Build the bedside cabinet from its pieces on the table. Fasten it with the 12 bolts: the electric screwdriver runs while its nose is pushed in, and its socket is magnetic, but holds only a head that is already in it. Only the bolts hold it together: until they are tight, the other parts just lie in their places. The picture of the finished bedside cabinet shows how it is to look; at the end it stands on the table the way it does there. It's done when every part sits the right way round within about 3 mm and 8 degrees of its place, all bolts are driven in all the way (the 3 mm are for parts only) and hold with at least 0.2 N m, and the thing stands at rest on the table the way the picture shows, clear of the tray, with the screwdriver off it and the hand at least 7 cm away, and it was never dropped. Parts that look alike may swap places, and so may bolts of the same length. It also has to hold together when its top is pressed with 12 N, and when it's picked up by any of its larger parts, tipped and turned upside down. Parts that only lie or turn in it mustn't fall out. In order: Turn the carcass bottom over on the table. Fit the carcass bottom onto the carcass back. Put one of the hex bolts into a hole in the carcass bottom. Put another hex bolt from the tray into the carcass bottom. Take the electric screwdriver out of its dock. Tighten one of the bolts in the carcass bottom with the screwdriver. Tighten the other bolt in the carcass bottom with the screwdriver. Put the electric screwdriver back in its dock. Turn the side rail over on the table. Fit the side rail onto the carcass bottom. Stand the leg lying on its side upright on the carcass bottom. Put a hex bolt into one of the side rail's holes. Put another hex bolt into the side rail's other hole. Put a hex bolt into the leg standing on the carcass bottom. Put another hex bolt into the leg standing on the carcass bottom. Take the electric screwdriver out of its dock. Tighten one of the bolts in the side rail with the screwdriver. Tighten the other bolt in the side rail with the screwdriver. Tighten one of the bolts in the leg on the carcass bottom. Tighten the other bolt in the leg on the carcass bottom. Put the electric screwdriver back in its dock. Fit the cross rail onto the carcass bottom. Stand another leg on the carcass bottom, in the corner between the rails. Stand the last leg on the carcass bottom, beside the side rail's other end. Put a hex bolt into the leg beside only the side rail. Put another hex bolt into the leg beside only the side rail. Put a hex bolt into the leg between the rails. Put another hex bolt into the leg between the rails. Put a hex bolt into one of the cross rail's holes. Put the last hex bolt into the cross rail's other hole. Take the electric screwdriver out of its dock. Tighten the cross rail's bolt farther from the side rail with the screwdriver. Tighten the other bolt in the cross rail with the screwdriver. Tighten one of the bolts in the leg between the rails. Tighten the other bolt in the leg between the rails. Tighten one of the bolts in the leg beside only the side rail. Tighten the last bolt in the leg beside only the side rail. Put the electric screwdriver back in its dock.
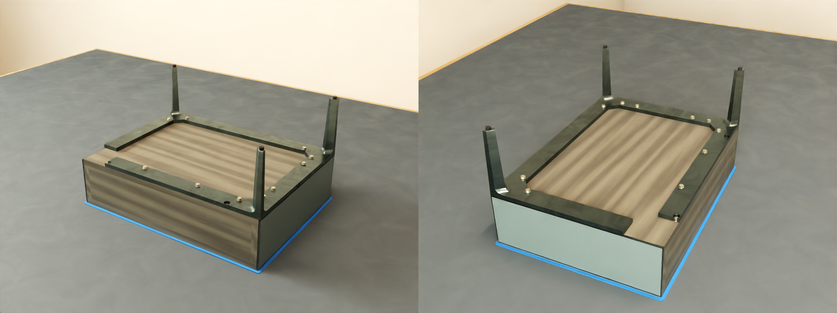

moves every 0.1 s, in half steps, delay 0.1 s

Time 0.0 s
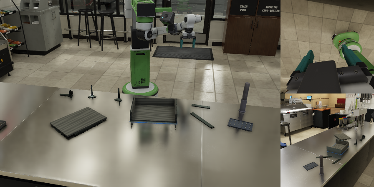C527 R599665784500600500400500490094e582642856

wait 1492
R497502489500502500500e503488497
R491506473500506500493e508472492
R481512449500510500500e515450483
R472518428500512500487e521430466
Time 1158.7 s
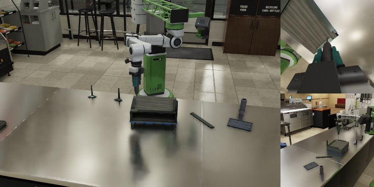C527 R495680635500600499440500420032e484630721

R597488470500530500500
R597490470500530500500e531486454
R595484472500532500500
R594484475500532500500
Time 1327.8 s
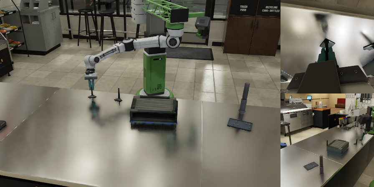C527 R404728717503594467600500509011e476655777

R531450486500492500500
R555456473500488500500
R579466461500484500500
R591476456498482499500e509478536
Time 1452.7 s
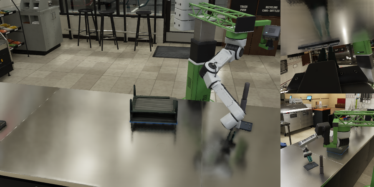C527 R650735603546553571416500554011e606655629

R509506529500504500500e473502524
R509510529500506500500e472512528
R505510520
R502510509
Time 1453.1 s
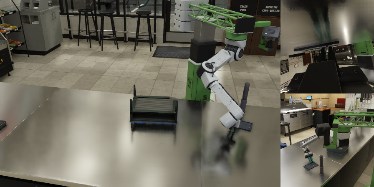C527 R651737608548553570417500556011e601656633

R503514505
hold
R499502502
R499502502498500501489
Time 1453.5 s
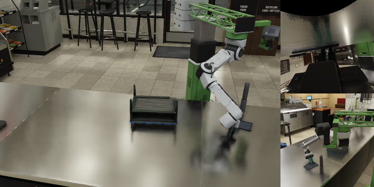C527 R652738609548553570418500557011e601657634

hold
R500502500500500500500
hold
hold
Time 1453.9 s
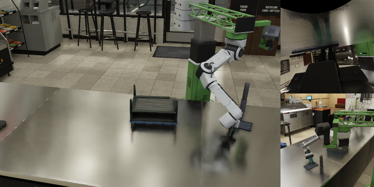C527 R652738610548553570418500557008e601657634

hold
R500502500
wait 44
R498488499
R495474497498500501500
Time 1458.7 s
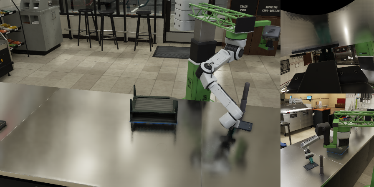C527 R652738610548553570418500557006e601657634

R469470483493500504500
R437478471488500507500
R411482462485498510500
R399486458482498514500
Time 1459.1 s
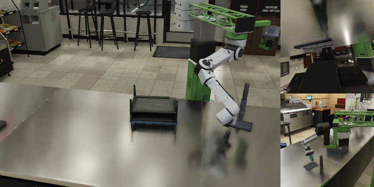C527 R642733605546559566418501557006e598653636

R395490457480498513500e491474510
R397492458478498513500
R401492459480498513500
R404492464479498515500e495484505
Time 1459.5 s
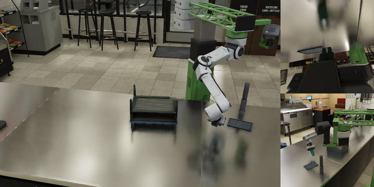C527 R620731596539573557417501555006e596648638

R403486468477498515500
R401482475477498515500
R397482481478498513500e485480519
R395488484478498513500
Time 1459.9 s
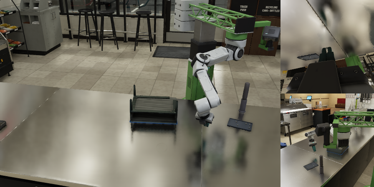C527 R598727589530585544416501554006e594645641

R392488492477498515500
R393488498477498517500e477484533
R391486504477498517500
R391490506475498514500
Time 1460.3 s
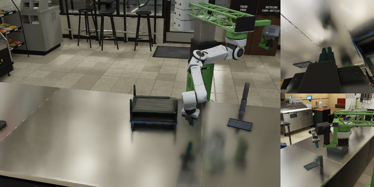C527 R575724588520593530415501553006e590642646

R394492511475498514500e475492541
R396490518475498514500
R398488524475498514500
R400488533475498514500e472488559
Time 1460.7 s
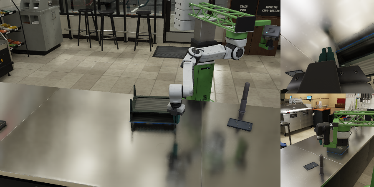C527 R551722590510599512414502551006e584640655

R402486540477498515500
R403482546478500513500
R408482550478500513500
R412484551478498513500
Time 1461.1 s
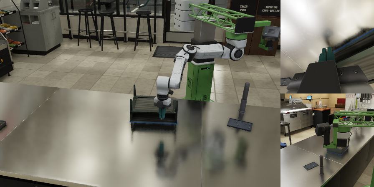C527 R530719599500600495413502550006e579638669

R417484556478498513500e482496568
R415482560478498511500
R416482564478498511500
R416484564478500511500e490510559
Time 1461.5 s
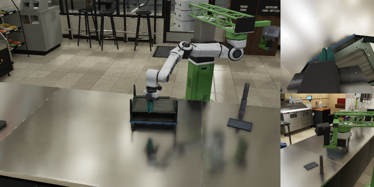C527 R511715612491597479412503548006e575638683

R421482562480500511500
R430486554482498512500
R453506537487498509500
R476518520493500504500
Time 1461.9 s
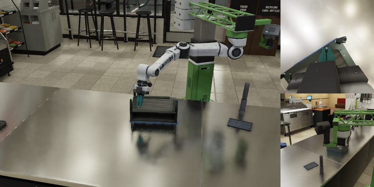C527 R495713624484592465412502547006e573642694

R492524508
R497518503
R500508500
hold
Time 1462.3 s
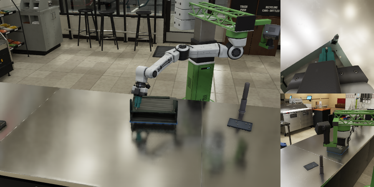C527 R493717626483592464412502547006e573646695

hold
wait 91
R501500502
R503504505499500498500
R504506507497500495500
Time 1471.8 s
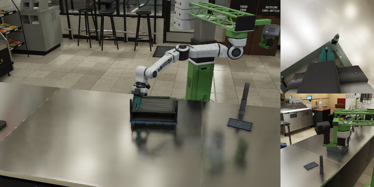C527 R494717626483592464412502547006e573646695

hold
hold
hold
hold
hold
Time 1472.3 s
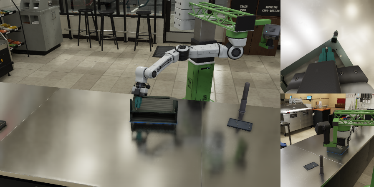C527 R494718627485592463412505547006e573647696

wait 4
R501500498
hold
hold
R499502502
hold
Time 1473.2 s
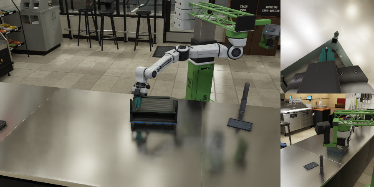C527 R494718627485592463412505547006e573647695

R500502500
R502502501
hold
hold
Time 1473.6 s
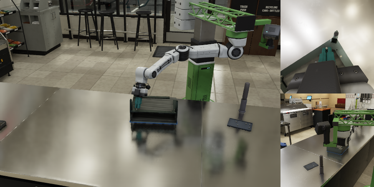C527 R494719627485591463412505547006e573647696

R500502500
hold
hold
hold
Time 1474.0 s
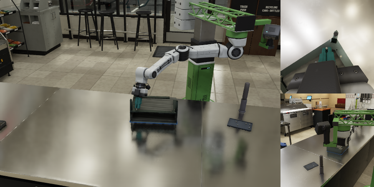C527 R494719627485591462412505547006e573647696

hold
hold
hold
R500500500
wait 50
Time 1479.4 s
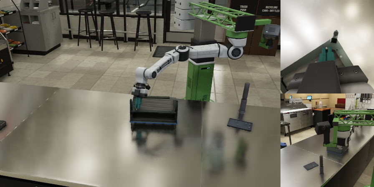C527 R494719627485592463412505547006e573648695

hold
hold
hold
hold
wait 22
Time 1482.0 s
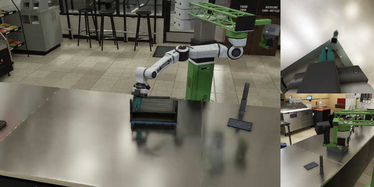C527 R494719627485592463412505547006e573648695

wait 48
R500502500
R500504500500500500515
R500502500500500500505
hold
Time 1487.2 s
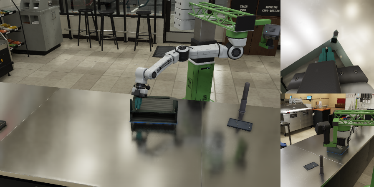C527 R494720627485592463412505547006e573648695

R502500501
hold
R499488502
R499470502
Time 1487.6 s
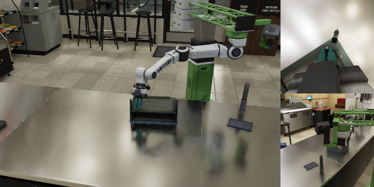C527 R494720627485592463412505547011e573648695

R515464492502498499500
R535474476509496496500
R556492461514496493500e501470482
R572504449519494493500
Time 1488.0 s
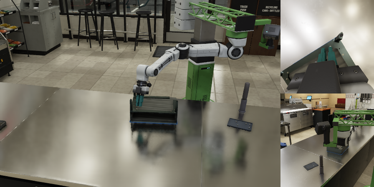C527 R498714625487593465411504546011e573643696

R582510441521492491500
R583510437522492489500
R587516438522492489500e508488438
R590516441521492491500
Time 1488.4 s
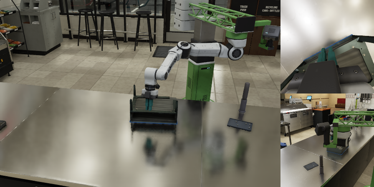C527 R514715612494598479409504542011e574639688

R591512446521492491500
R590510450522492489500
R591506454523492492500e520492435
R594510459523492492500
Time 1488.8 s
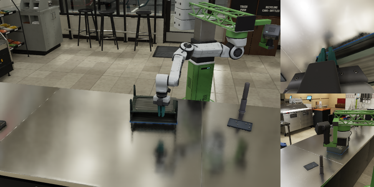C527 R534718600502600494407504537011e576638675

R595512463523492492500
R593512471525492492500e525502438
R598512475525492492500
R605510479525492492500
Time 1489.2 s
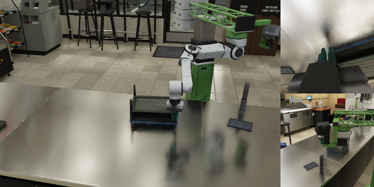C527 R555721593507599513405503532011e581637661

R607512485525492492500e532504444
R605508487525492492500
R605508493526492495500
R607506502524492494500
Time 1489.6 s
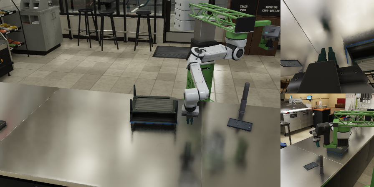C527 R577724589511594531404503526011e588638649

R605512510524492494500e530506458
R600510514526492495500
R601508517526490497500
R602508521524492496500e533512463
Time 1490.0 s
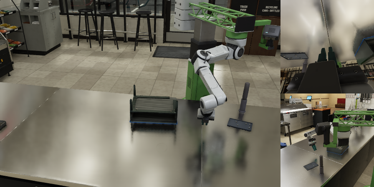C527 R600726590512586549402502521011e595640640

R600504527524492496500
R599504533524492496500
R600502537524492496500e531510469
R601504540523494498500
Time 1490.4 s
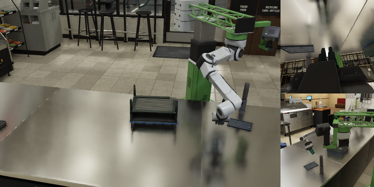C527 R622727596510576565401501514011e601643633

R601504542523494498500
R598508545523492498500e537522471
R592508543521492497500
R584512541519494499500
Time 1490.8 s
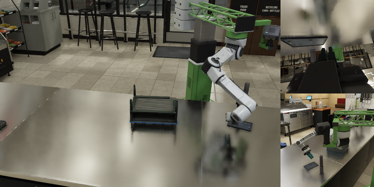C527 R644728605507563577400500509011e609646626

R562520531515496498500
R537524516509498498500e527524484
R519524507504500499500
R506518502
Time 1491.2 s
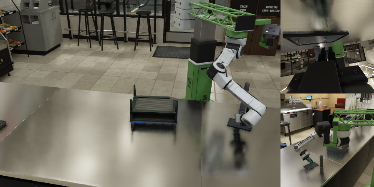C527 R658732612504554584400500505011e616653622

R500510500
hold
hold
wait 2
R500500500
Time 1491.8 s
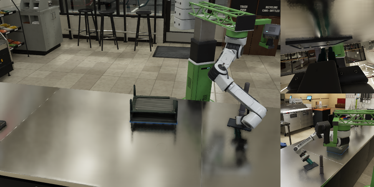C527 R659735612505553585400500505011e617654621

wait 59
R500500515500502500500
R499504529500506500500
R497508528500506500500
R499510518500504500500
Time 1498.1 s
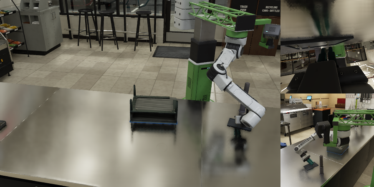C527 R659735615506553584400500507011e615654623

R501512511
R501514504
hold
hold
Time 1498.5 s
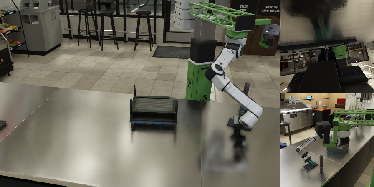C527 R659738618508553584400500509011e613656624

R500502500500500500489
hold
hold
R499502502
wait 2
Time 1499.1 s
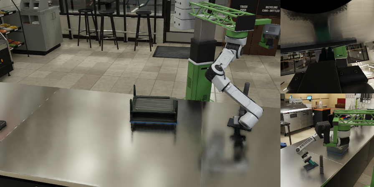C527 R659738618508553584400500509006e613656624

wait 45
R499494502
R496476501
R483458502496504501500
R458448503489512503500e450438532
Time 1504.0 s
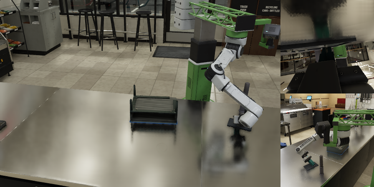C527 R658736618508553584400500509006e612655624

R436444506482516504500
R422442506481518503500
R416440504479518503500
R413438508479520503500e440424583
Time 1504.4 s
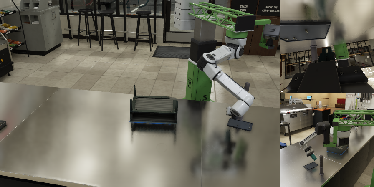C527 R646725619515563576402500519006e599640635

R413438510478520504500
R413438508480520505500
R412442505480520505500
R411452509478520504500e471446585
